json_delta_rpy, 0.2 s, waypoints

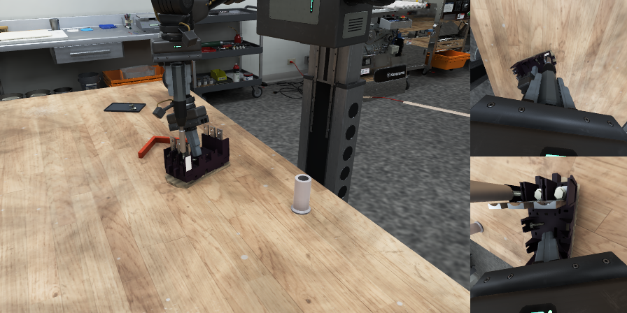R 571 70 62, -1 37 -93, 34 -87 -35, 0. L 639 113 266, 0 0 -100, 92 -39 0, 29. Base. Camera 1113 913 540, -56 -70 -44, -78 63 -1

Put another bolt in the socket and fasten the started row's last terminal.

{"right": {"position": {"x": 0.0, "y": -0.5, "z": -0.4}, "rotation": {"roll": -0.1, "pitch": -0.1, "yaw": 0.0}}, "left": {"position": {"x": -3.5, "y": -0.3, "z": -1.8}, "rotation": {"roll": 0.1, "pitch": 0.0, "yaw": 0.0}, "grip": 0.00}}
